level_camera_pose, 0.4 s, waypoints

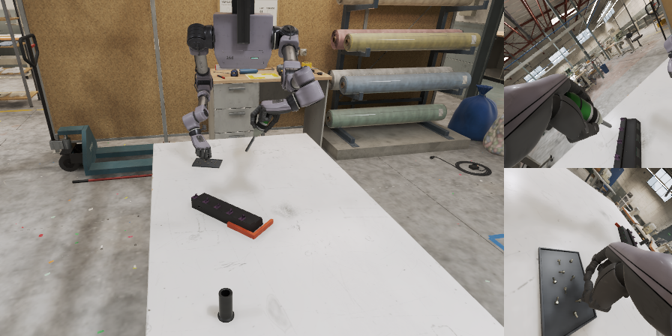R -238 801 1670, -5 100 -9, 67 -3 -74, 0, tips 15 40 108, 21 51 110, 5 44 66, -12 41 59, -27 39 54. L 40 450 1238, -42 91 2, 91 42 -4, 29, tips 15 -24 124, 22 -68 125, 5 -68 125, -12 -43 56, -28 -40 51. Base. Camera 831, 1 45 89, 100 -2 0
R441700667495600491567497426000t500500500i500500500m500500500r500500500l500500500 L510612559458591502591542496029t500500500i500500500m500500500r500500500l500500500 B500500500

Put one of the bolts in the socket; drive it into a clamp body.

R441695666496599489569495428000t501504498i500496498r500500501l500500501 L510612559458591502591542496014t504468488i500516495m499515494
